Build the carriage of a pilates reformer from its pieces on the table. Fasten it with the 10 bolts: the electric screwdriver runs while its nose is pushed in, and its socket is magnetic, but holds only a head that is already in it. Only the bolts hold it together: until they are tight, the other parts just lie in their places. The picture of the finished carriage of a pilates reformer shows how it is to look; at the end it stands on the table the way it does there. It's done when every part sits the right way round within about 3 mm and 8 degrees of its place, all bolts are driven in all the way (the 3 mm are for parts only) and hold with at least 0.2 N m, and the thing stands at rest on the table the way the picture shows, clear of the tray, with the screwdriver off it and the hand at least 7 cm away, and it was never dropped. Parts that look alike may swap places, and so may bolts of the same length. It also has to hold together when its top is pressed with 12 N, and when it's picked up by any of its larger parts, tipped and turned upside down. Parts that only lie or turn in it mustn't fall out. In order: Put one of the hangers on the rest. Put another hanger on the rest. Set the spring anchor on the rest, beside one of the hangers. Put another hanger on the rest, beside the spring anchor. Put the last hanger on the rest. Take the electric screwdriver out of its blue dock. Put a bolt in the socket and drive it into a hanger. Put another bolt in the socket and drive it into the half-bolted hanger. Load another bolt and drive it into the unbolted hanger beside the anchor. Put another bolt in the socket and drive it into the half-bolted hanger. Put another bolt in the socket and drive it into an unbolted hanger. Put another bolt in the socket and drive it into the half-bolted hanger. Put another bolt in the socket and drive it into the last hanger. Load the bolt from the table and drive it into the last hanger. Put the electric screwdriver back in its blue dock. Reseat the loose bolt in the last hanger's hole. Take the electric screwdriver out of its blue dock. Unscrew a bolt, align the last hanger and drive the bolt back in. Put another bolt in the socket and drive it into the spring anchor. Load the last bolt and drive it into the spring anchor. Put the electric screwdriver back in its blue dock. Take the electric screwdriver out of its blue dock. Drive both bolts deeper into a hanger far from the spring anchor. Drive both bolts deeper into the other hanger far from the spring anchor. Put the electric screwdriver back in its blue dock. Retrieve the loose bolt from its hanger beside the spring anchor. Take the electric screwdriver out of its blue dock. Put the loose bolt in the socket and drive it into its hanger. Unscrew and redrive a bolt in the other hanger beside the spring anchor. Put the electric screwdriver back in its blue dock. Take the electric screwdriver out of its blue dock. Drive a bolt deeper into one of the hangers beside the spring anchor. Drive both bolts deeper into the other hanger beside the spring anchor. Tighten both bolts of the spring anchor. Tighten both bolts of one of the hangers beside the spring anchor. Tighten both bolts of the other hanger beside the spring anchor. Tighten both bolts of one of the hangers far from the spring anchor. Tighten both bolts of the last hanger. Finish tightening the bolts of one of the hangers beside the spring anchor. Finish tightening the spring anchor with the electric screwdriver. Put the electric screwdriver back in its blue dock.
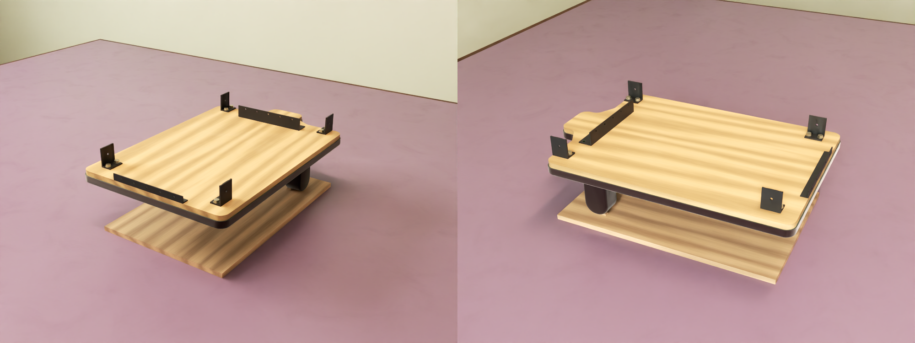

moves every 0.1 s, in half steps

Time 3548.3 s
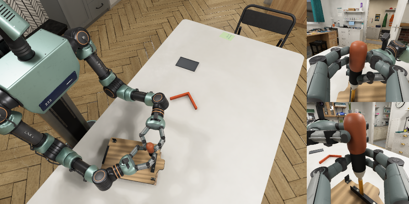C556 R487720331586499550550500414022t500481645i512519647m488520647e368732340 L488708333481501402402500519028t500522644i512478646m488477646e433727430

R469498508 L478496511
R469498508 L478498511
R470500510 L480498510
R470500510 L480498510
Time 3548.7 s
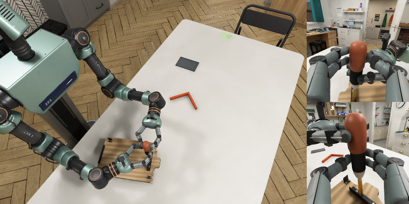C556 R482720333586499550550500414022t500481645i512520647m488520647e364734342 L483708335481501402402500519028t500522644i512478646m488477646e429729431

R472498509 L478496511
R473498510 L478496511m500525490
R473500510t500530484i500472487 L480496510
R474500509 L483496507
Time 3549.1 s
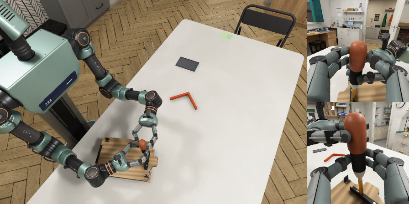C556 R478720335587499550550500413022t500481645i512519647m488520647e361735344 L479708336481501402402500519028t500522644i512478646m488477646e425731432

R478498507 L486496505
L492496503
R488500501
hold
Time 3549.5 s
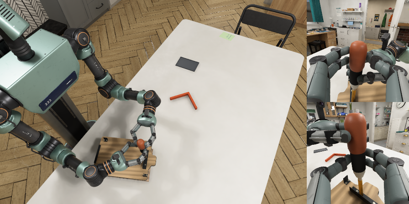C556 R477720335586499550550500414022t500481645i512519647m488520647e359736345 L478708337481501402402500519028t500522644i512478646m488477646e423732433

Rm500470485
L498496501
hold
hold
